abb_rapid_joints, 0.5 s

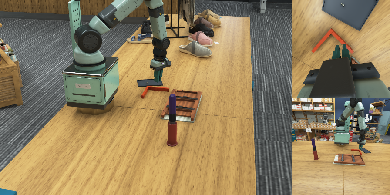R joints -33 49 13 118 -14 17 -91, 281 266 72, -9 6 -99, 56 83 0, 10. Camera 688 -1697 901, -21 88 -43, 97 23 -1
MoveAbsJ [-32.6,48.6,13.0,117.7,-13.9,16.6,-91.3], vmax, fine, tool0;
g_MoveTo 10.2;

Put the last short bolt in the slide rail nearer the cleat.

MoveAbsJ [-36.6,53.0,24.1,111.7,-24.0,26.8,-105.9], vmax, fine, tool0;
g_MoveTo 20.2;
